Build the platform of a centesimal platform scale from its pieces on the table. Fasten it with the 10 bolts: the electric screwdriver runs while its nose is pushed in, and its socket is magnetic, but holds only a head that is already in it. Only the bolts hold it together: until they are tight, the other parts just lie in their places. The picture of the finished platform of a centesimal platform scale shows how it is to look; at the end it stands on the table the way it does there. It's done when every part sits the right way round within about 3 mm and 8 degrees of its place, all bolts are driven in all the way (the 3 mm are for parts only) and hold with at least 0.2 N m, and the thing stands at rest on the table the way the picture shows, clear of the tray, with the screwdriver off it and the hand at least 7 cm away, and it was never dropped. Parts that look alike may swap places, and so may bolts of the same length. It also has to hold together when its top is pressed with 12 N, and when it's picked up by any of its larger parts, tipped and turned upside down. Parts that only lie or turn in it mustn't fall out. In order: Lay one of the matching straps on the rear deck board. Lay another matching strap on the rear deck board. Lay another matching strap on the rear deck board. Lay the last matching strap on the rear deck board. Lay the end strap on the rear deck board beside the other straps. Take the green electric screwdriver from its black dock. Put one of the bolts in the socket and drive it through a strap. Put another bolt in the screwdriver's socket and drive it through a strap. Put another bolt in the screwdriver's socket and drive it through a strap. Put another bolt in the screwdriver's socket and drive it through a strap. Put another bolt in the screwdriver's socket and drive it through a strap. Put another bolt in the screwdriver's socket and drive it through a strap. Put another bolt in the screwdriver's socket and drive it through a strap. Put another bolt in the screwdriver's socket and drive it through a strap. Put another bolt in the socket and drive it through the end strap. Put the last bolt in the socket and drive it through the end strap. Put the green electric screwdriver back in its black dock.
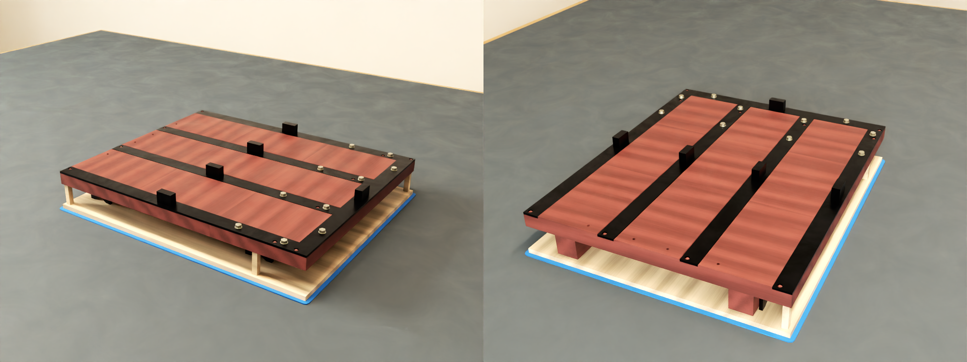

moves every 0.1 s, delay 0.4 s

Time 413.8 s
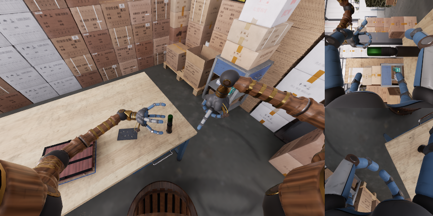C551 R578655363500600500426500567010t500485663i646500658m500514663r354500658e656589295 L501668364599500488492571430170t500595679i593500679m500406679r406500679e375646286 E500550

L511499498t500492500i488500500m500511500r511500500
L509499498t500491500i488500500m500511500r511500500e505501504
L506499499t500491500i488500500m500511500r511500500
L503499499t500491500i488500500m500512500r512500500
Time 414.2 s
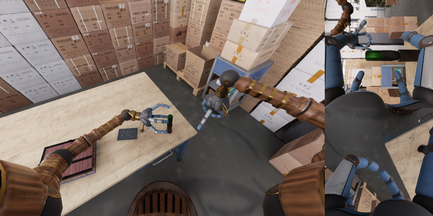C551 R578655363500600500426500567010t500485663i646500658m500514663r354500658e656589295 L508668363599500488492571430148t500587679i579500679m500420679r419500679e378647288 E500550

Lt500491500i488500500m500512500r512500500
Lt500491500i488500500m500512500r512500500
Lt500496500i495500500m500505500r506500500
Lt500495500i495500500m500506500r506500500
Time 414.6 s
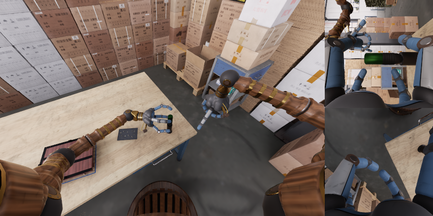C551 R578655363500600500426500567010t500485663i646500658m500514663r354500658e656589295 L511668363599500488492570430127t500578679i566500679m500431679r431500679e379648289 E500550

Lt500495500i495500500m500506500r506500500
hold
Lt500495500i495500500m500506500r506500500
Lt500495500i495500500m500506500r506500500
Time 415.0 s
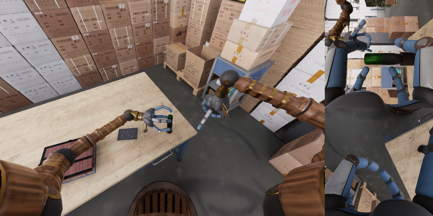C551 R578655363500600500426500567010t500485663i646500658m500514663r354500658e656589295 L511668363599500488492570430106t500568679i555500679m500443679r443500679e379648289 E500550

Lt500494500i495500500m500506500r506500500
Lt500494500i495500500m500506500r506500500
Lt500494500i495500500m500506500r506500500
Lt500494500i495500500m500506500r506500500
